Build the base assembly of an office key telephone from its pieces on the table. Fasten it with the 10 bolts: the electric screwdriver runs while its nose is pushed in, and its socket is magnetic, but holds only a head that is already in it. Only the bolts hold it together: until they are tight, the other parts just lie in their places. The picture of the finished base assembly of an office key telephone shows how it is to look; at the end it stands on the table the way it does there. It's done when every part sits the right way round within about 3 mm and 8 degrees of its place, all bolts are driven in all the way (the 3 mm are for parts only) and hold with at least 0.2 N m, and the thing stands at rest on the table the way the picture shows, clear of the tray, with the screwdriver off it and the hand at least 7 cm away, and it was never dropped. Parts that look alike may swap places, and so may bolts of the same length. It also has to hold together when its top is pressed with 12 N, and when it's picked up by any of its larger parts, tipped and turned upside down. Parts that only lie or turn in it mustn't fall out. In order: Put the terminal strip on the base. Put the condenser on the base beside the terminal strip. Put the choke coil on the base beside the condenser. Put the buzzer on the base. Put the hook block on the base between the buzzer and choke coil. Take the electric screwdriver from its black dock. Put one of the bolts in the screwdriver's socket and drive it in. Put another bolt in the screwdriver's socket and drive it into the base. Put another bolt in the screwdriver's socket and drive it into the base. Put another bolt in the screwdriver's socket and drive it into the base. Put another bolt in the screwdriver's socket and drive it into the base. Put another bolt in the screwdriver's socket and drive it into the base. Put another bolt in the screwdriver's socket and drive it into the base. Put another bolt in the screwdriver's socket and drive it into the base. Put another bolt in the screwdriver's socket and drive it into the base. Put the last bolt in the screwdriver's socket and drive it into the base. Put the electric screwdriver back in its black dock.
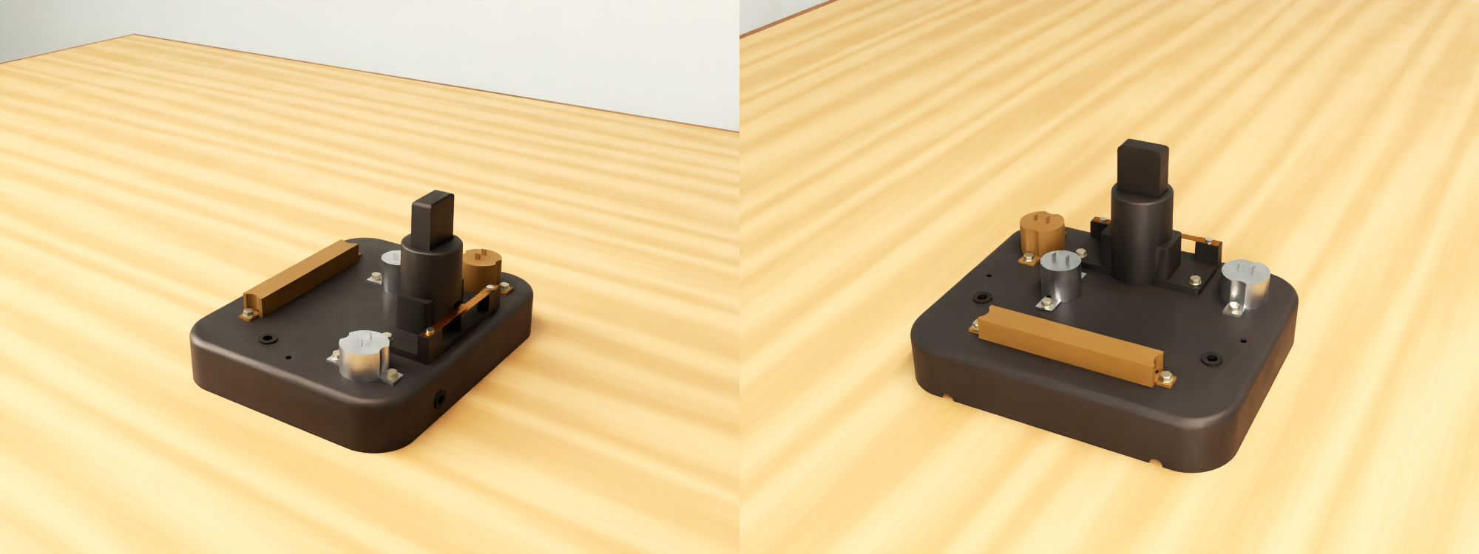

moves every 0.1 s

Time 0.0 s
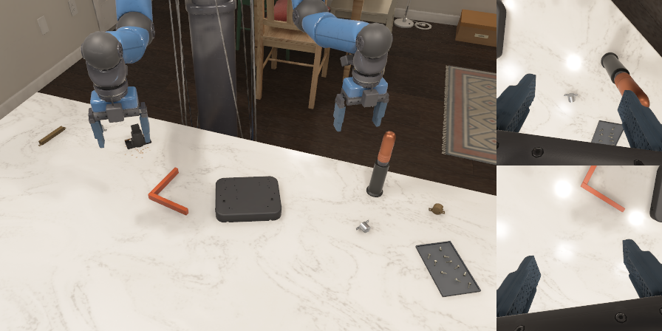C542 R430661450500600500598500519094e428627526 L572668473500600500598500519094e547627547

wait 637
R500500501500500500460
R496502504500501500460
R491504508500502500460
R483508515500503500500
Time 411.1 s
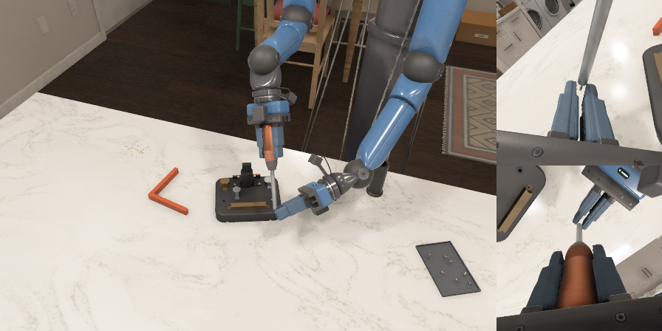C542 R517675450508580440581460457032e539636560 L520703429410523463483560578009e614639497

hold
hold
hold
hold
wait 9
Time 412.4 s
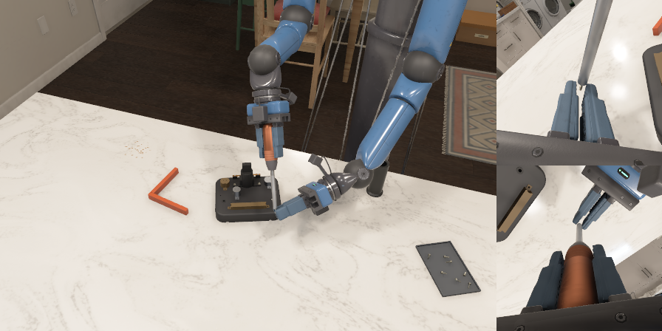C542 R517675450508580440581460457032e539636560 L520703429410523463483560578009e614639497

hold
hold
hold
hold
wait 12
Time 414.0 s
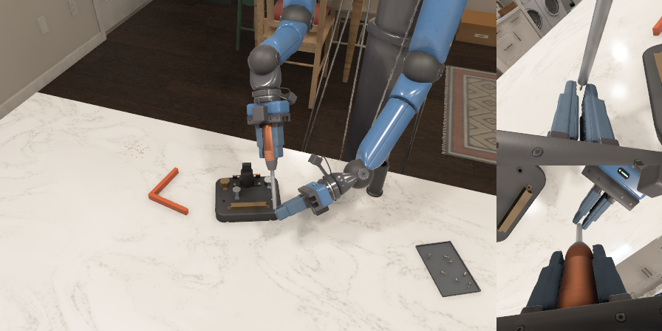C542 R517675450508580440581460457032e539636560 L520703429410523463483560578009e614639497

hold
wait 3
R500498501
R500496502 L501501499
R499495505 L504503497500500499500
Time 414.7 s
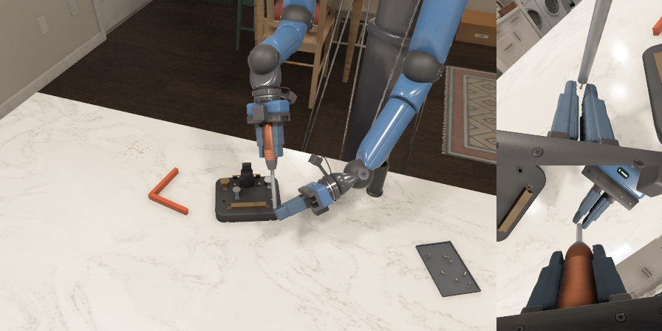C542 R517674451508580440581460457032e539636561 L520703429410523463483560578009e614639497

R495495508503500501500 L511505494501500497500
R490496510507500501500 L520507492502500494500
R485499512513500502500 L529507491503500490500
R480504514517500503500 L536507490504500486500
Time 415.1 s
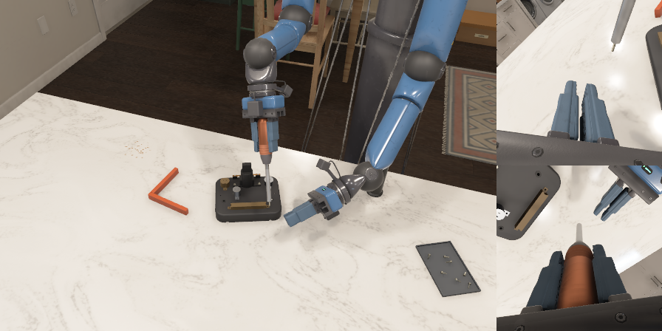C542 R513673455506586449582467453032e538635558 L528706425413533464489559580009e616639499

R474507516521500503500 L539507488504499484500
R471509518523500503500 L540508488505499483500
R470510518523500503500 L543508488505500482500
R471512517522500503500 L546507489506500480500
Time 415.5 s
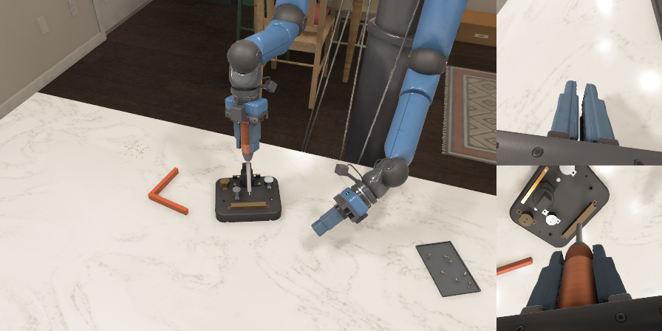C542 R502677462503597476583484446032e531631547 L543709421422553466501555583009e619639504

R477512514517500503500 L548507489506500479500
R485511510511500502500 L549508489506500479500
R494508506506500501500 L550507490506500480500
R499509504 L552506489506500480500
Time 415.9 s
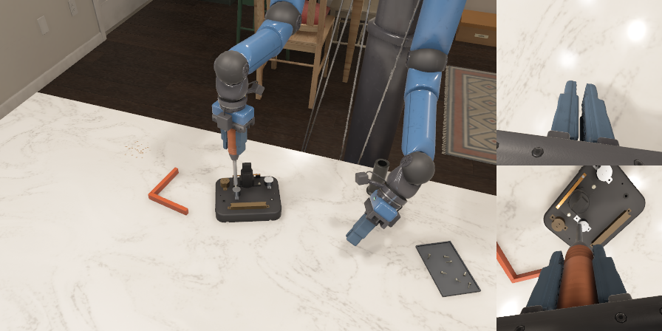C542 R494681466501600497583498444032e527627540 L565712415442576471516545588009e619639504

R501508503 L551506489506500480500
L550506489506501479500
L549507489507501479500
L550506488507501480500
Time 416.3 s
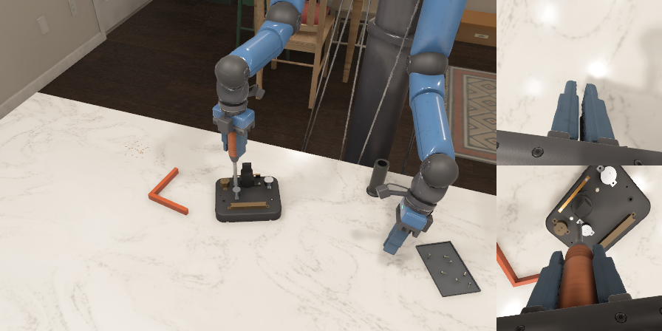C542 R494684467500600499583500444032e527627540 L590715410471594480529529591009e617639498

L551505488507501480500
L551503488507501480500
L548503488506501481500
L543504489506501482500
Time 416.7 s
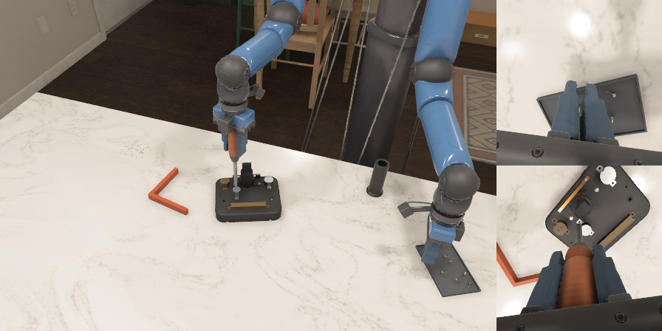C542 R494684467500600499583500444032e527627540 L613717404499599489535510593009e617638488

L533507492505501486500
L522510495503501491500
L511510497502501495500
L504508498
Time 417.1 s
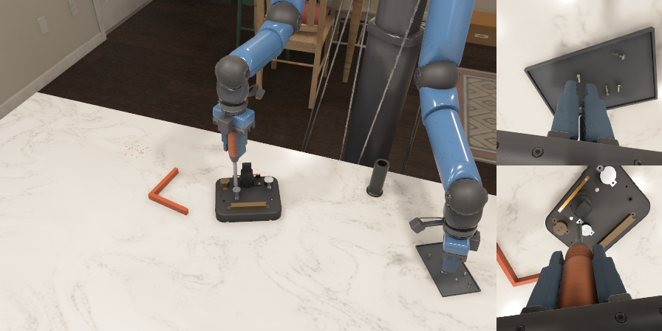C542 R494684467500600499583500444032e527627540 L623721402514599495536500593009e617637480

hold
R500499500
L499500500
hold
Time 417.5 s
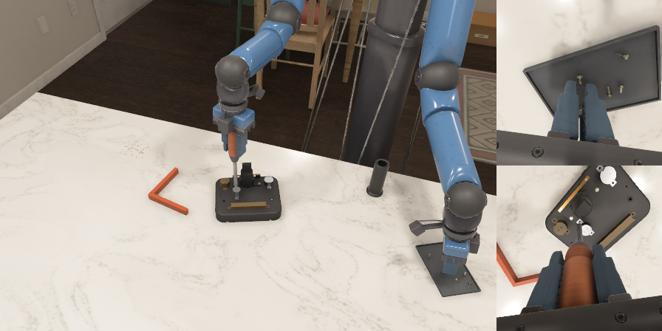C542 R494684467500600499583500444032e527627540 L623722401515599495537500593009e617636479

hold
hold
hold
hold
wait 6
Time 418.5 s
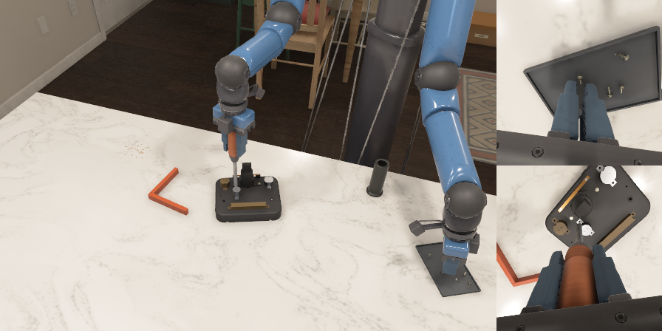C542 R494684467500600499583500444032e527627540 L623722401515599495537500593009e617636479

hold
hold
hold
hold
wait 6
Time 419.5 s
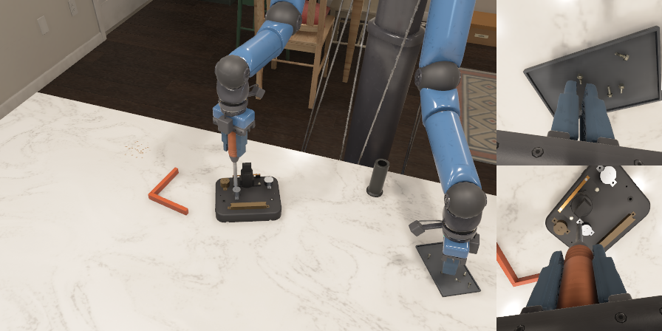C542 R494684467500600499583500444032e527627540 L623722401515599495537500593009e617636479

hold
hold
hold
hold
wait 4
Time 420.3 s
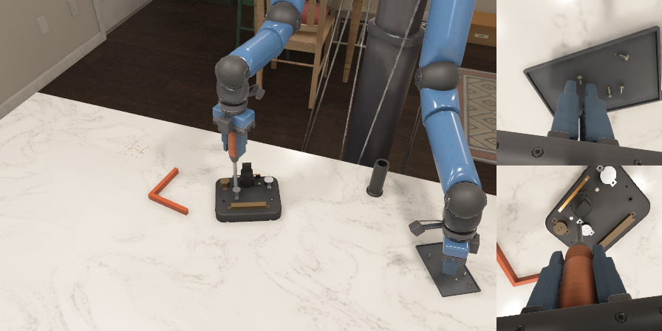C542 R494684467500600499583500444032e527627540 L623722401515599495537500593009e617636479

hold
hold
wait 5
L501501500500498500500
R501500502 L501503500500494500500
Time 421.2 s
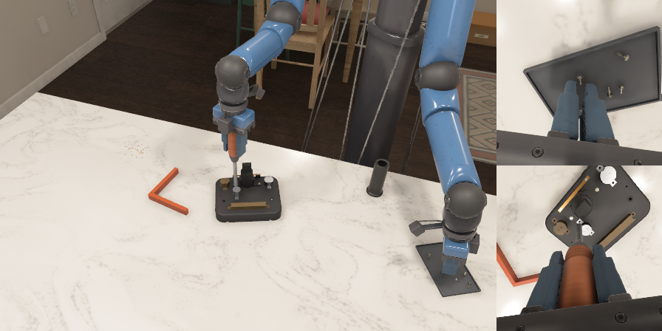C542 R494684467500600499583500444032e527627540 L623722401515599495536500593009e617636479

R502502502 L501504500500489500500
L500506501500484500500
R501501501 L500507500500483500500
R501501501 L500506501500489500500
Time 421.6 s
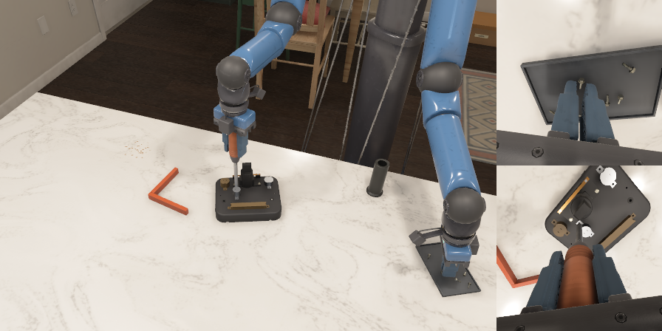C542 R494685468500600499583499444032e528627541 L624725401515599498515500599009e617636476

R501501501 L500504501500495500500
R502501500 L500503500
R502501501 L501502500500499500497
R501499502
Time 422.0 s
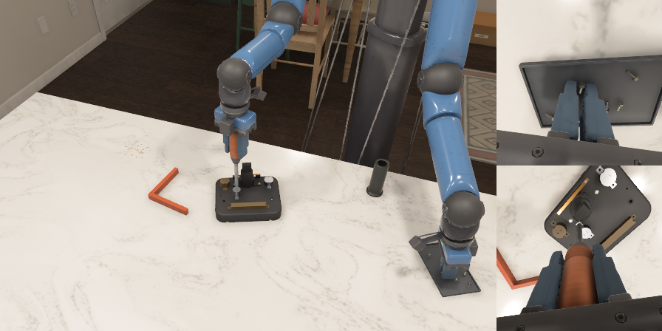C542 R495686468500600499583500444032e528627541 L624727401516599499510500599009e617635475

R499499502 L500499501
R498499500 L501499503
R498499499 L501499505
R498498499 L500500505
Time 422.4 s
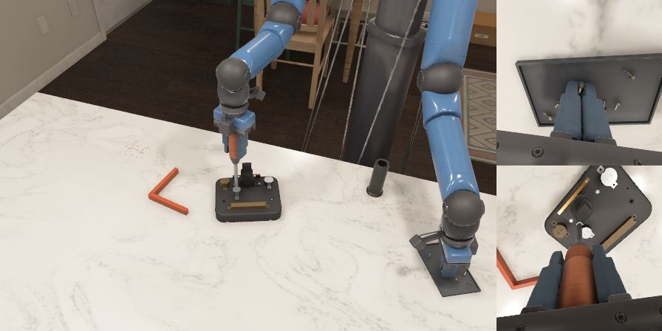C542 R494686468500600499583499444032e528627541 L624726402516599499510500600006e617636476

R500499499 L500500504500501500504
R501499499
R501499499
R501499500 L501499500
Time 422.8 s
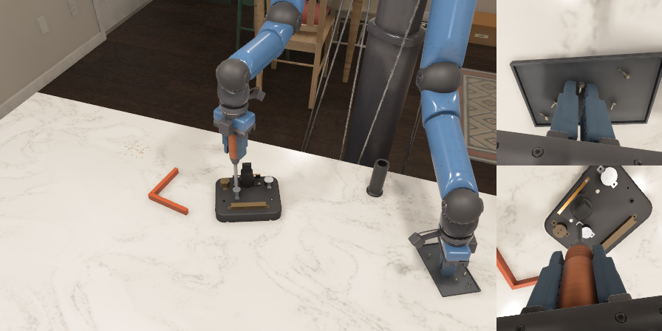C542 R494686468500600499583500444032e528627540 L624726403516599499511500599010e617636477

R501500501 L502498500
L503498501
L504499501
L504500501
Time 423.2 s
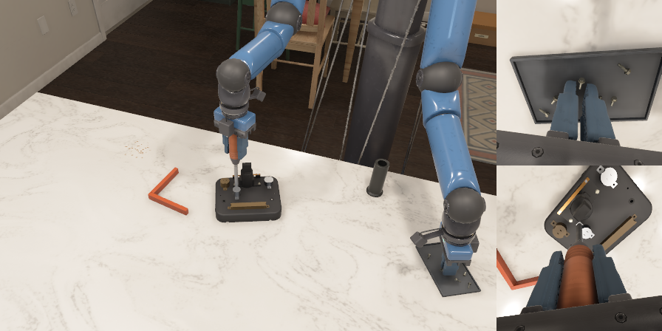C542 R494686468500600499583500444032e528627541 L625726403516599499511500599010e617636477

L502501500
L501502500
L501502500
L501502500
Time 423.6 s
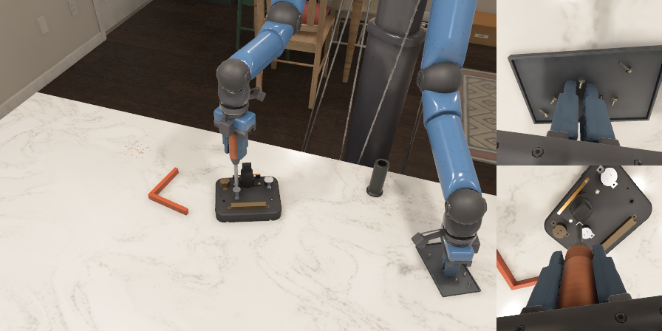C542 R494686468500600499583500444032e528627541 L626727403516599499511499599010e617636477

hold
hold
hold
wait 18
L501501500500500499490
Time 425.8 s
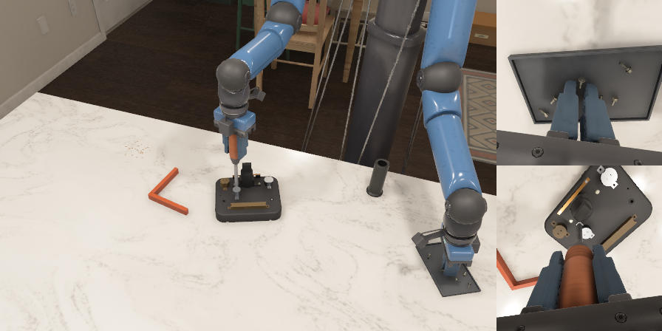C542 R494686468500600499583499444032e528627541 L626727403516599499511500599010e617636477

R501501499
R501503499
R500504499
R500504499
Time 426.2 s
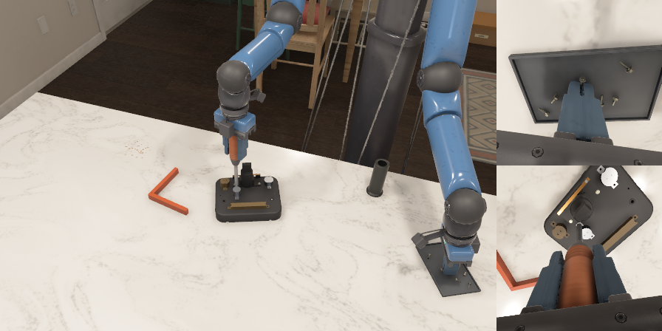C542 R494687468500600500583500444032e528627540 L626727403516599499511500599002e617636477

R500504499
R500504500 L500502500
hold
hold
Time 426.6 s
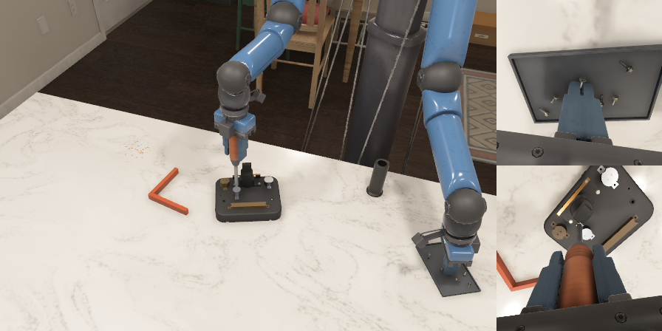C542 R494687468500600499583500444032e528627540 L626727403516599498511500599001e617636477

hold
L500501500
L499499500
L498496501500500501500
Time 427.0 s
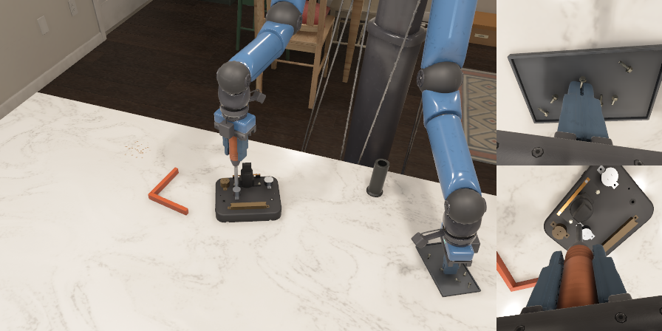C542 R494688468500600500583500444032e528627540 L626726403516599499511500599001e617636477

R500504500 L493492503500501502500
L487490507501503504500
L475491512502505508500
L465493517503507511500
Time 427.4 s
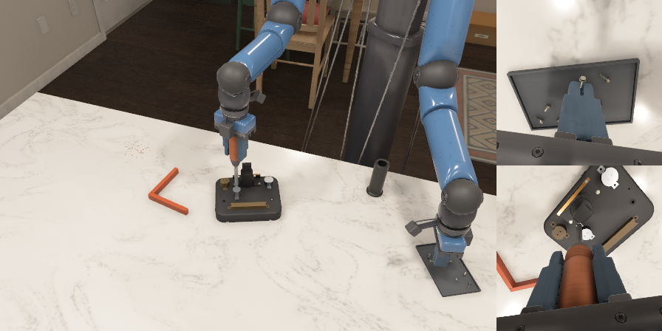C542 R494688468500600500583500444032e528627540 L620723407509600499515499599001e617637482

L458495521503509513500
R500504499 L453497523503510514500
L451497524502510515500
L450496523501510516500
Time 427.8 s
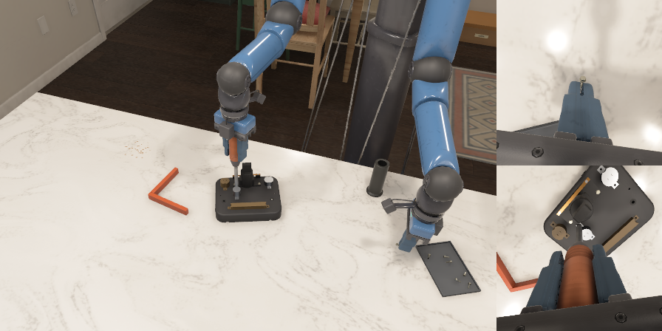C542 R494688468500600500583500444032e527627540 L598721418487599504531501595001e616638490

L450496523501510516500
L450497523501510516500
L451497523500510516500
L453497524500509516500
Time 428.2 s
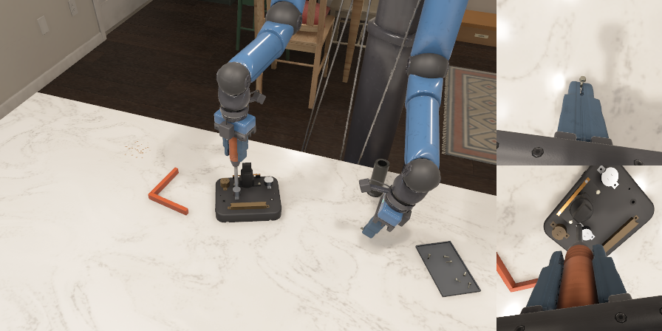C542 R494688468500600500583500444032e527627540 L579719427468594507543507590001e617639496

L452496525499509516500
R500504500 L451494526498509516500
L451493526498509517500
R501503500 L452493525498509517500
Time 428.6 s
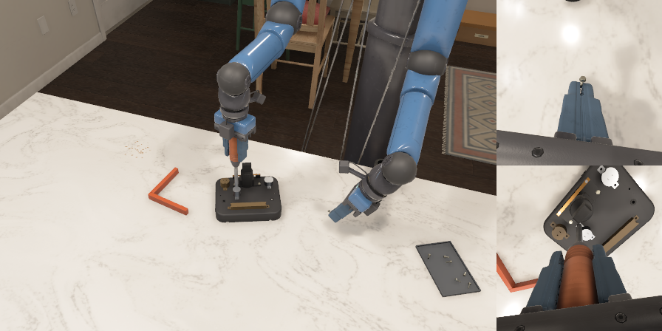C542 R494688468500600500583500444032e528627540 L556717440446583512552522582001e618639501

L452494524497508516500
L452494524496507516500
R500503500 L452493524496507517500
L453492523496507517500
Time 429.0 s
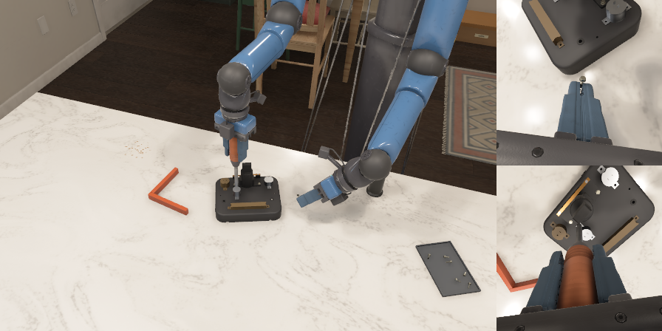C542 R494688468500600500583500444032e528627540 L535714451429569515554539575001e618639501

R500503500 L455492521495506517500
R500504500 L457494520495506516500
L463498518496505513500
R500504500 L471502514497503510500
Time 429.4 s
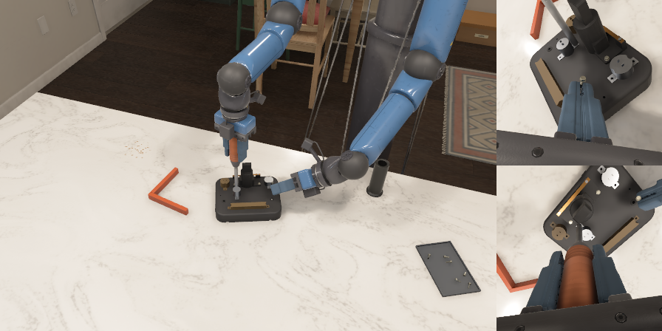C542 R494689468500600500583500445032e528627540 L518712460417554517550555567001e615639498

L482506508498502506500
L491510503499501503500
L496511501
L499510500
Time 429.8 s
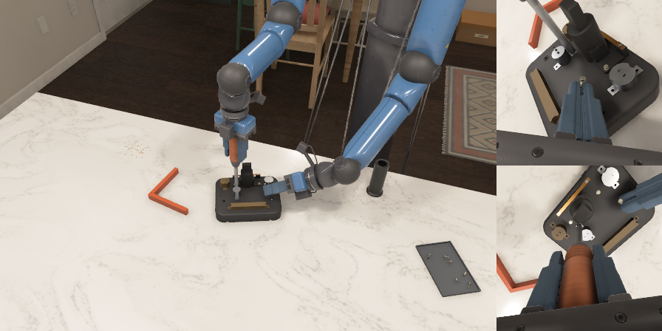C542 R494689468500600500583500444032e528627540 L514716462415550518548558566001e611639495

L500507500
L500505500
hold
hold
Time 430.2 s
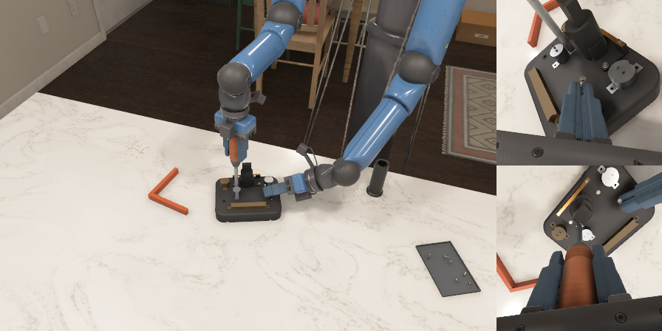C542 R494688468499600499583500444032e528627540 L514717462415550517548559566001e610638494

hold
hold
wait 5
R500502499
R501499500
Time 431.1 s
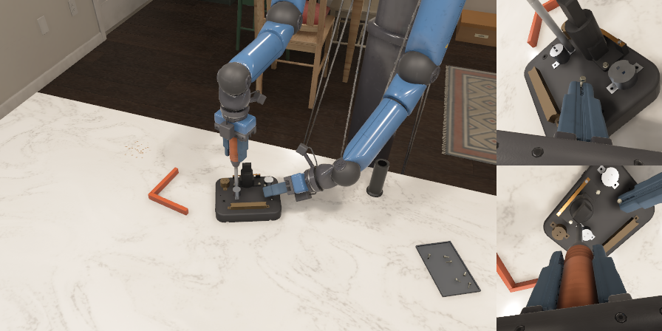C542 R494688468500600499583500444032e528627540 L514717462415550517548558566001e610638494

R501497500
R501495500
R501491500
R500488500
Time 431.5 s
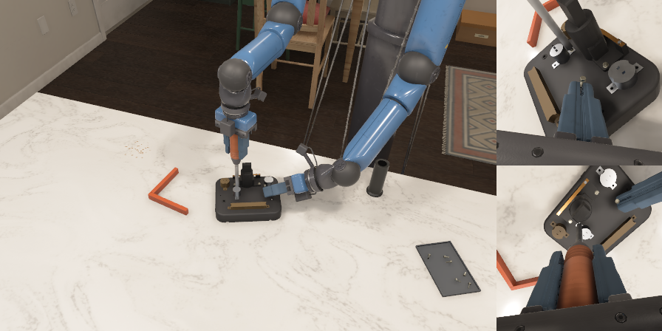C542 R495686468500600499583500444032e528627541 L514717462415550518548558566001e610638494

R499489500 L500501500
R500491498499500500500 L500499499
R505489495496500500500 L500494497500499500500
R511485492491500499500 L500488495500497500500
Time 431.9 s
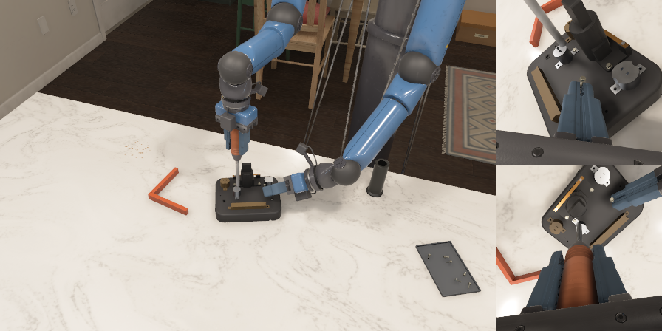C542 R496681466500600494583497444032e528628542 L514715460415550517547558566001e611639494

R519481489484500498500 L502485490499493501500
R527480485478500497500 L503485482499488502500
R531481483475500496500 L504488474500484505500
R531481481473500496500 L503490466500480507500
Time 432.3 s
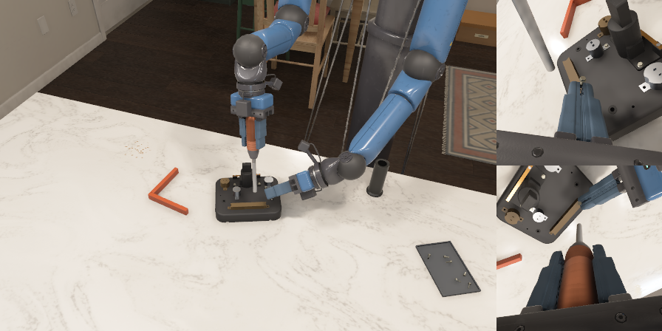C542 R508673459504592462582475449032e534633552 L515709451411546499530560574001e615639498

R526485481476500496500 L505492462500479508500
R519489483482500497500 L507490460501479510500
R512495487488500498500 L507490463501481512500
R506500492494500499500 L506491468500483512500
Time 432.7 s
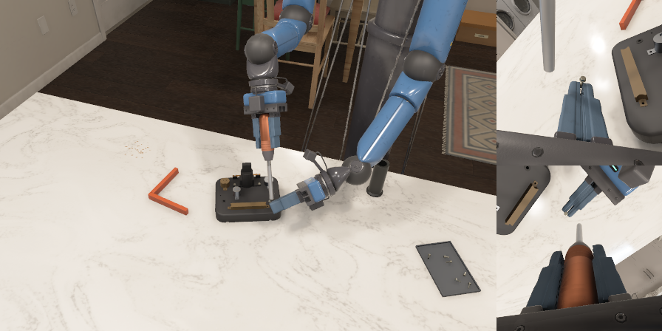C542 R515669453507580441581461457032e539636561 L517705435409531473498561579001e615639498

R502501496 L505493475500487510500
R501500498499500500500 L504494483500491507500
L503496491500495504500
L502498497
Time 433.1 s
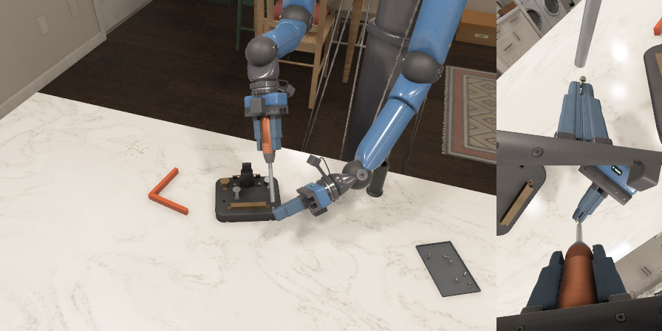C542 R515670452508580440581460457032e539636561 L519703428410524463483560578001e613639496

R500499501
hold
hold
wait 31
R501502500
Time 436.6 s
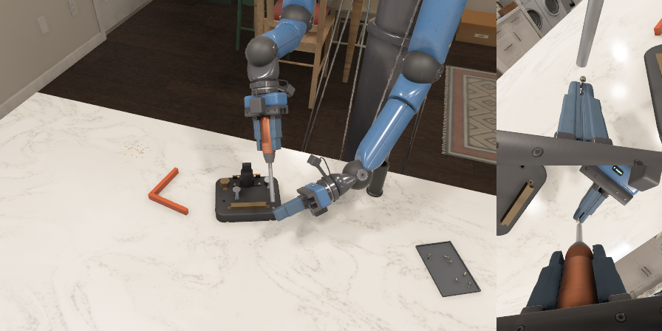C542 R515670452508580440581460457032e539636561 L519703428410523463483560578001e613639496

R501505499
R501506498
R501505498
R501504499
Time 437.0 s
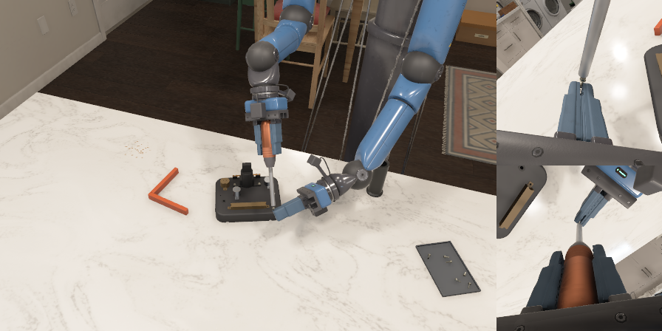C542 R516673451508580440581460457032e539636561 L519703428410523463483560578001e613639496

R501502499
R501501499
R501502498
R502502499
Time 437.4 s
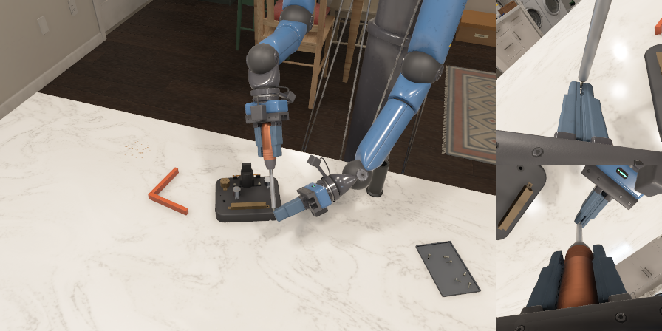C542 R516674450508580440581460457032e539636560 L519704428411524462483560578001e613639496

L499498501
R501502500
R500502501
R499501500
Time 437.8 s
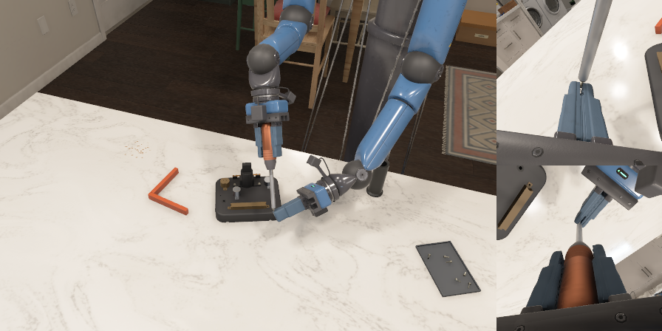C542 R516674450507579440581460457032e539636560 L519704428411524462483560578001e613639496

R499500498
R501500497
R502500498
hold
